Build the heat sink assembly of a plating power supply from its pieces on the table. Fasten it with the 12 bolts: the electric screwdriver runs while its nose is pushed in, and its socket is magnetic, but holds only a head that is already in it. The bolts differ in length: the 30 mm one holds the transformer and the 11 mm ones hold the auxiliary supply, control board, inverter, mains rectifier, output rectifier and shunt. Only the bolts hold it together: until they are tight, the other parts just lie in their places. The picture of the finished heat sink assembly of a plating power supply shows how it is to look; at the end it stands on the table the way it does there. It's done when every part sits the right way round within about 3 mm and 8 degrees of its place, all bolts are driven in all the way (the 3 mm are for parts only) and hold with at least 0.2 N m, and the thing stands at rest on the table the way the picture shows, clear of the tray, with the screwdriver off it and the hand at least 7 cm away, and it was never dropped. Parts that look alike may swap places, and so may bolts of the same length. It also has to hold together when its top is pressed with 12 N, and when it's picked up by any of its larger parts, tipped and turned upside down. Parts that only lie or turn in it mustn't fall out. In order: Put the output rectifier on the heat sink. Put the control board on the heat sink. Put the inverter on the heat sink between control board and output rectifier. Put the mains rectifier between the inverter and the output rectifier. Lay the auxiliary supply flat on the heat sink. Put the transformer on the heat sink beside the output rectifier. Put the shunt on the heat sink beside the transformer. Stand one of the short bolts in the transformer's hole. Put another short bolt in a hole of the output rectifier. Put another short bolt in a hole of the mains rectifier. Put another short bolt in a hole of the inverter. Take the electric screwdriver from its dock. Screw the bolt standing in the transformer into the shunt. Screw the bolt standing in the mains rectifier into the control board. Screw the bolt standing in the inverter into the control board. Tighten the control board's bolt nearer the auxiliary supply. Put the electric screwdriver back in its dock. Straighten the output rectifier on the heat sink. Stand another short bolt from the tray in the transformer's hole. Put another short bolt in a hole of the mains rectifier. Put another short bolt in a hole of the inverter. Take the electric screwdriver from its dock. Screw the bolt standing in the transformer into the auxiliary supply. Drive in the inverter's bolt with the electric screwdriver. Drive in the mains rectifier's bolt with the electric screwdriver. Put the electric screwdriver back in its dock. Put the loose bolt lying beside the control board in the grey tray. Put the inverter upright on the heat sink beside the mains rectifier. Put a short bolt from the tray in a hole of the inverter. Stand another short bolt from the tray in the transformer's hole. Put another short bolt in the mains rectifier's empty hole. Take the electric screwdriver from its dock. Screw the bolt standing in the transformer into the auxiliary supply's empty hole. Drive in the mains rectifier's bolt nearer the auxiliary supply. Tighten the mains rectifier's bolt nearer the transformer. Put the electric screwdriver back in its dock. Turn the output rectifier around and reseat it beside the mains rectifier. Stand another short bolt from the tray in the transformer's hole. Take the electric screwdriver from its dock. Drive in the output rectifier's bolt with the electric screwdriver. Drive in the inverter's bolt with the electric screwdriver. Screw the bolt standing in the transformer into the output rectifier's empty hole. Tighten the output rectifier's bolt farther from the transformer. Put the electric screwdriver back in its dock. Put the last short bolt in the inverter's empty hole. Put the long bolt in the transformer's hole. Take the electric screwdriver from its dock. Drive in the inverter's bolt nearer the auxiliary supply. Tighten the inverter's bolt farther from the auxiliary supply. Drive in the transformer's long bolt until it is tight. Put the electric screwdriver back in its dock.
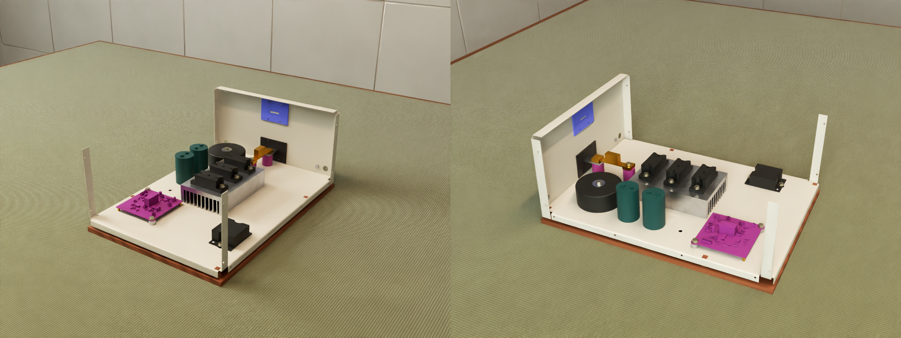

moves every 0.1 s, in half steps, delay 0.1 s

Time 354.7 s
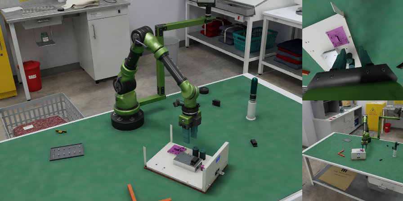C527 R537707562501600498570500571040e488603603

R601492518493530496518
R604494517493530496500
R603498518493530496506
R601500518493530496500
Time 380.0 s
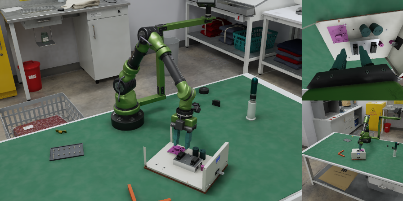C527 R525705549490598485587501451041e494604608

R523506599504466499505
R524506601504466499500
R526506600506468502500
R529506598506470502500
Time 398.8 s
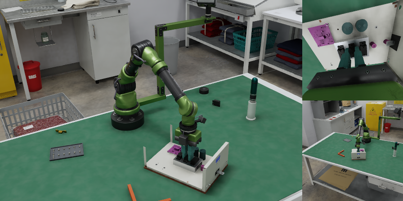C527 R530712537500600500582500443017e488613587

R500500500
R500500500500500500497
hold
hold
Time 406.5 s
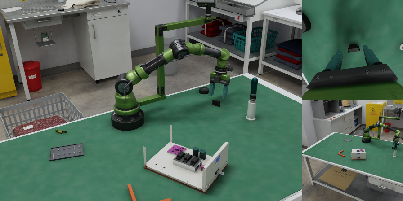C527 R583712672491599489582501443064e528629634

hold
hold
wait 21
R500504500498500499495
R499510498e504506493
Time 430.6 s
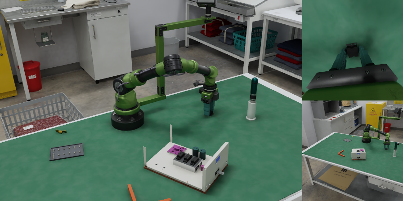C527 R567722646500600499557500582039e519632595

R500500500500500500495
R500500500500500500495
R500500500500500500495
R500500500500500500495
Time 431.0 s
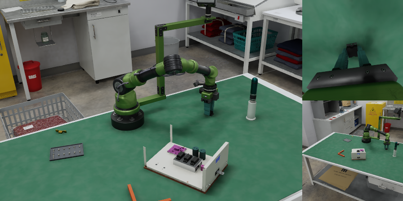C527 R567722646500600499557500582030e519632595

R500500500500500500495
hold
R500500500500500500495
R500500500500500500504
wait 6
R500494500
R498488499
R491478489e484490489
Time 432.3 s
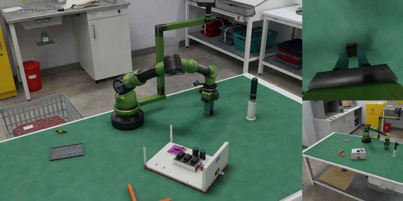C527 R567722646500600499557500582029e519632595

R484468476
R474464455
R463466435
R456470424e430472454
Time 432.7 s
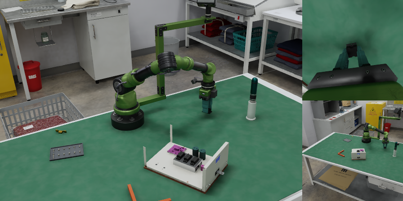C527 R563715639501600499557500582029e513628591

R453474421
R451480419
R451482414
R449484412e416484466
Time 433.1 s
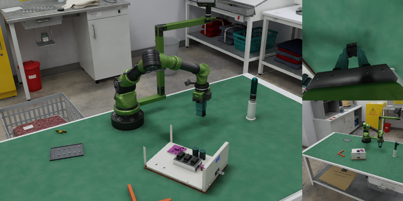C527 R552710621501600499557500582029e496622582

R449486412
R451488412
R453490413
R453496413e425500484
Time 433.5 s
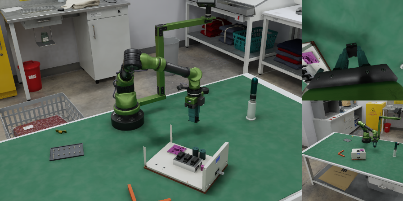C527 R542707602501600500557500582029e478618576

R454500411500500500500
R449502412
R445502411
R443502412e434506499
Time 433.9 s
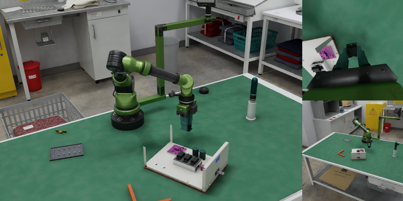C527 R531707583501600500557499582029e462619574

R444500414
R446502415
R449506412
R451508412e461516497
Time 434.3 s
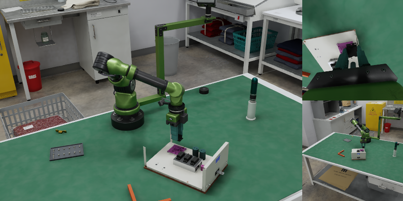C527 R519707565501600500557499582029e449620574

R451510414
R450510416
R451508419
R457510427e477522493
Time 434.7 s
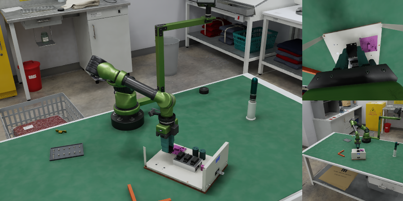C527 R509709546501600500557500582029e442623573

R462516438
R475524459
R487528479
R496526493
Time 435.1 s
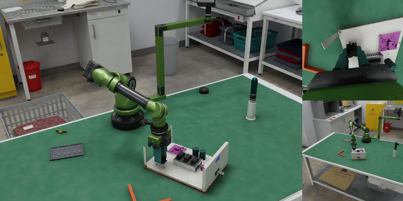C527 R502713535501600500557500582029e439628571

R499518498
R500510500501500498500
hold
hold
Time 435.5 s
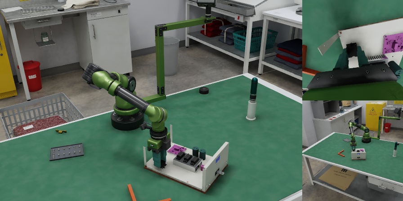C527 R501717535502600500557499582029e438630570

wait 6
R501502498499500502500
R501506496498500501500
R501504498498500501500
R500502500
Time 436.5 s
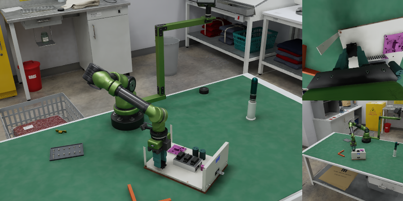C527 R501717534501600499557500582029e439630569

hold
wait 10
R499502502
hold
R500502500
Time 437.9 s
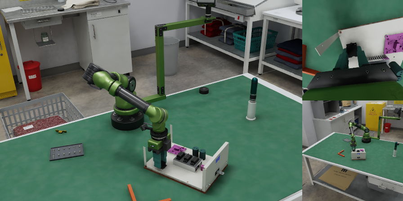C527 R501717534501600499557501582029e439630569

R500502500
R500504500
R500504500
R500504500
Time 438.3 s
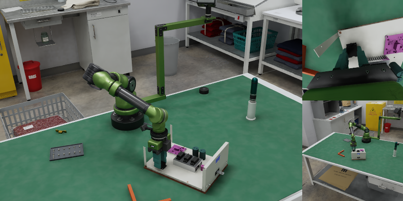C527 R501718534501600498557501582029e439630569

hold
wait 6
Re551440526
hold
hold
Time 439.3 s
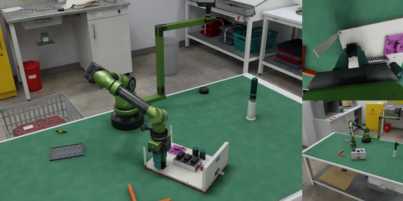C527 R501718534501600499557500582029e443625571

hold
R499502502500500500509
hold
R500502500500500500514
R500502500500500500511
hold
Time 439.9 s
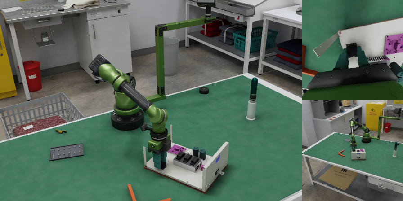C527 R501718534501600499557501582035e446622573

hold
R500498500
R500492500
R500482500
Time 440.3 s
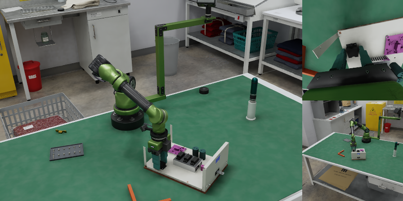C527 R501718534501600499557501582040e446622573

R502472501
R502468501
R500474500
R498482499
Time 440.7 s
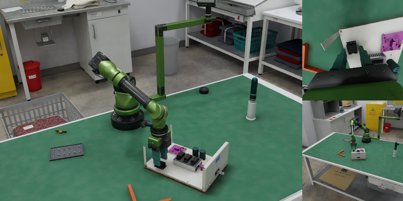C527 R502713534501600498557501582040e446620575

R500490500
hold
hold
hold
hold
